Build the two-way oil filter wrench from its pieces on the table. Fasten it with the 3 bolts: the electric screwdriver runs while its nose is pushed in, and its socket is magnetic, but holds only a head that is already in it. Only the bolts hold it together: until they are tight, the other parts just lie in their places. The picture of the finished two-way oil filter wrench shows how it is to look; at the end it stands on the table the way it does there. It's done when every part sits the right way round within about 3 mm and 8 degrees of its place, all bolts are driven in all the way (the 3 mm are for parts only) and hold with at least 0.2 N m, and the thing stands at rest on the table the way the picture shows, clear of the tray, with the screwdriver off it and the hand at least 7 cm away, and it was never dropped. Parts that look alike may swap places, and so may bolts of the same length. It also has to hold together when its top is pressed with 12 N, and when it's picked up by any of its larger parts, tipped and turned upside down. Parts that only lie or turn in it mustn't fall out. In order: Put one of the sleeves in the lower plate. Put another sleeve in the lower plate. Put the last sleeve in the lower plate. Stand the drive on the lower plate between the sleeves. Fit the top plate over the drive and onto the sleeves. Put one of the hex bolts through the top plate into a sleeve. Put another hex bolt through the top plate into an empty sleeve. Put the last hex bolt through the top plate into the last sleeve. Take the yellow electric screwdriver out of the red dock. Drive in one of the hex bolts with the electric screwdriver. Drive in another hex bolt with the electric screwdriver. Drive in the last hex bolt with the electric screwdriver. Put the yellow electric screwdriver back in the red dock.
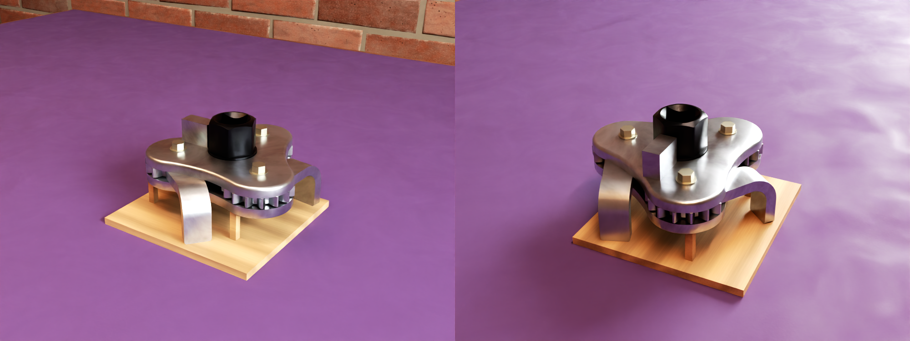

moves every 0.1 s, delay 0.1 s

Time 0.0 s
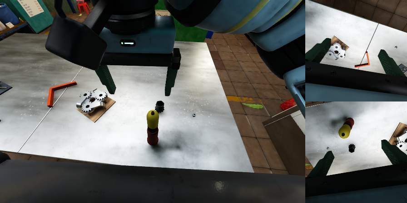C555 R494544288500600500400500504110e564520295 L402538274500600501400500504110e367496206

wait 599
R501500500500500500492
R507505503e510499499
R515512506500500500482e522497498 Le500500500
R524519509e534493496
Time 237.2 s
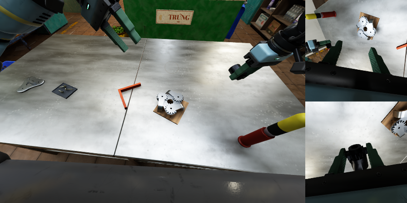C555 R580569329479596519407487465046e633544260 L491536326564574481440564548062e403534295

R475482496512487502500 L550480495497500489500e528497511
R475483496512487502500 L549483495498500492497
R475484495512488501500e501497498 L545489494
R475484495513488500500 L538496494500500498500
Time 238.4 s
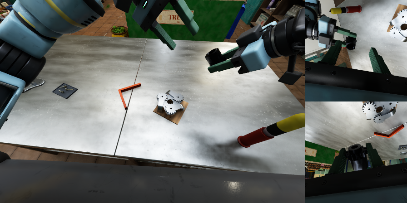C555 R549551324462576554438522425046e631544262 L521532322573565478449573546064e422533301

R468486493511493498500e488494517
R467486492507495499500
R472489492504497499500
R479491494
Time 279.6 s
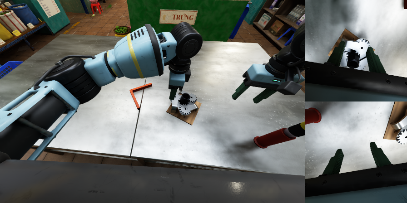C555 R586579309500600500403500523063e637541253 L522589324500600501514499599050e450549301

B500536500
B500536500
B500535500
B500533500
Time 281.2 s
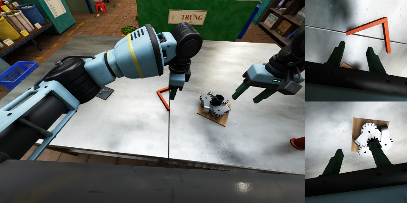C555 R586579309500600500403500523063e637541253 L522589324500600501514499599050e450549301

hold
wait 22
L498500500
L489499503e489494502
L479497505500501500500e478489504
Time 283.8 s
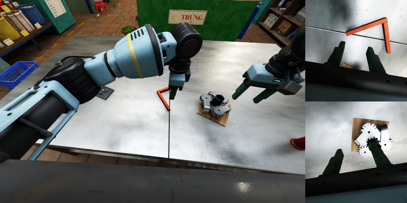C555 R586579309500600500403500523063e637541253 L521589324500600501514499599050e448548301

L468496508500502500500
L461496510500502500503
L455494511500502500500
L452494511499502500496
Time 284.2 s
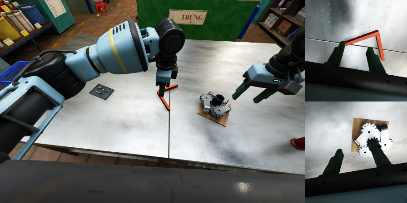C555 R586579309500600500403500523063e637541253 L506587328500600501516499599053e433546302

L451495511499502500500e458496495
L452496512500502500500
L452496512500502500500
L452498512500502500500
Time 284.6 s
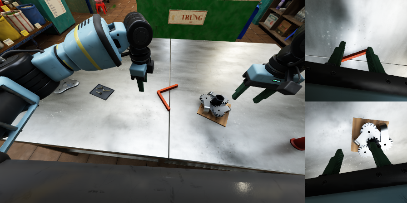C555 R586579309500600500403500523063e637542253 L485585333500600501519499598048e415546299

L452498512500502500500
L451498512500502501503
L451499511500502501500
L451500511500502500494e470496485
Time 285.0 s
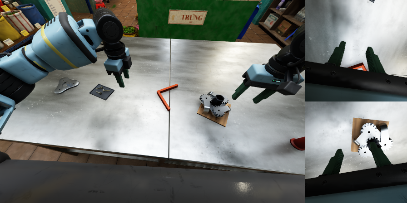C555 R586579309500600500403500523063e637542253 L464584338500600501522499597051e401546293

L451502511500502500500
L451503512500502500500
L451505512500502500500
L452505512500502500500
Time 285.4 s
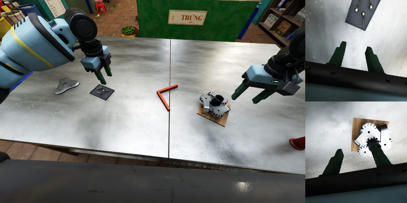C555 R586580309500600500403500523063e637542253 L442585343500600500526500597045e389546286

L452507512500502500500
L452508512500502500500
L452508512500502501500e486498489
L451508512500502501500
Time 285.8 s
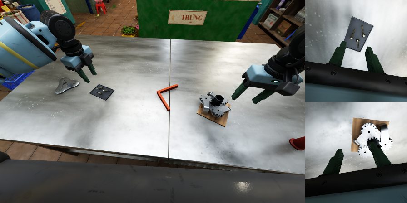C555 R586580309500600500403500523063e637542253 L424588347500600500528500596045e384546282

L451509512500502500500
L452510512
L453511512501501500500
L454511512
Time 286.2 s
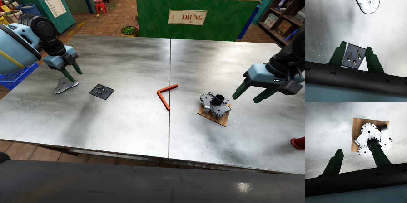C555 R586579309500600500403500523063e637541253 L400592352500600500531500595045e380546278

L456511511500501501500
L461511509e505497504
L474512507
L485513504
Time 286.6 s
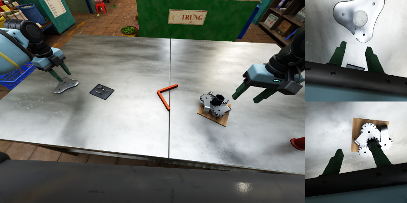C555 R586579309500600500403500523063e637541253 L382597357500600499532501595045e382546280

L494510501
L498503500
hold
hold
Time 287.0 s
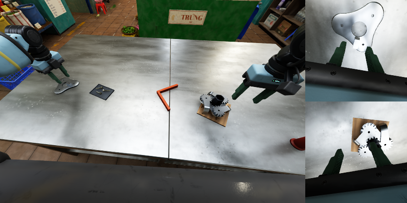C555 R586579309500600500403500523063e637542253 L379600357499600500532501595045e382547280

hold
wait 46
L500502500500500500492
L501508500
L502513500500500500492
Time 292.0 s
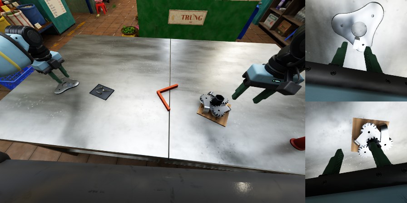C555 R586579309500600500403500523063e637542253 L379602357499600500532501595037e382547280

L502514500
L501513500501501500497
L501514500
L500513500
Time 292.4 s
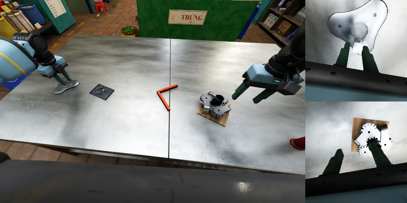C555 R586579309500600500403500523063e637542253 L380608357499600500533500594028e382550280

L500512500
L500509500500500500494
hold
L500501500500500500478
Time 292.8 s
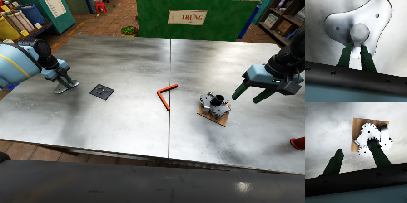C555 R586579309500600500403500523063e637542253 L380611357499600500533500594022e382552280

hold
hold
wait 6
Le506521500
hold
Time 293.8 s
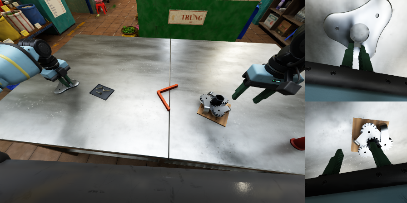C555 R586579309500600500403500523063e637542253 L380611357499600500533500594013e382552280

hold
hold
hold
hold
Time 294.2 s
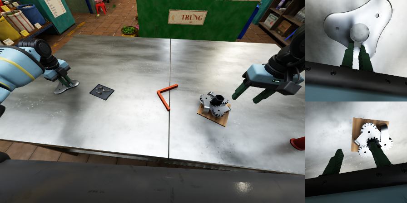C555 R586580309500600500403500523063e637542253 L380611357499600500533500594013e384557280

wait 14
L500499500
L500493500
L500483500
L500473501
L501467500
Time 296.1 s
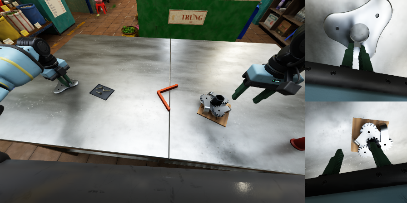C555 R586579309500600500403500523063e637542253 L380609357500600500533500594013e384556280

L500470500
L500477500
L500487500
L500494500
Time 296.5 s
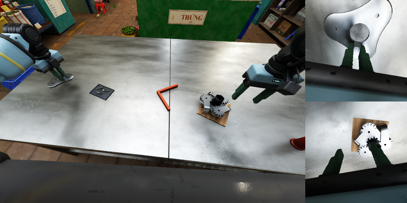C555 R586579309500600500403500523063e637542253 L380597357500600500533500594013e383551280

hold
hold
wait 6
B500496500
B500490500
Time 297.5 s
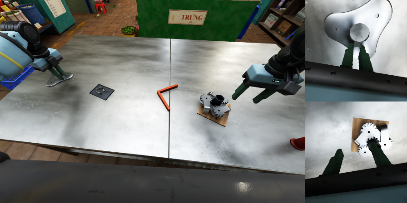C555 R586579309500600500403500523063e638542253 L380597357500600500533500594013e384551280

B500483500
B500477500
B500472500
B500469500
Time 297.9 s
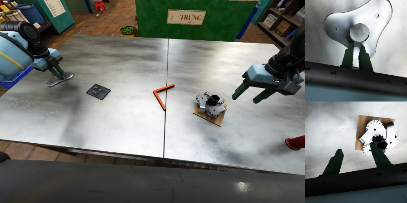C555 R586579309500600500403500523063e639542253 L380597357500600500533500594013e385551280

B500467500
B500466500
B500466500
B500468499
